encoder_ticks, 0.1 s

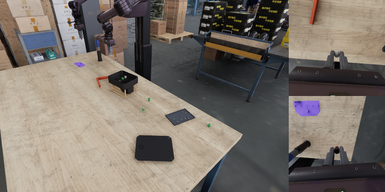R joints 78 82 -98 109 -72 -8 106, 377 -396 974, 0 0 -100, 18 -98 0, 14. L joints 77 29 -109 116 -72 -22 -4, 315 82 923, 0 1 -100, 0 -100 -1, 15. Torso joints 863. Base. Camera 955 1331 1394, -53 -64 -55, -78 63 1
2937,2976,938,3292,1229,1957,3254,14,2919,2378,805,3369,1232,1798,2000,15,863,0,0,2048

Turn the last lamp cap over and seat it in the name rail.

2938,2973,939,3297,1226,1954,3262,0,2919,2387,804,3372,1236,1798,1993,0,863,0,12,2048
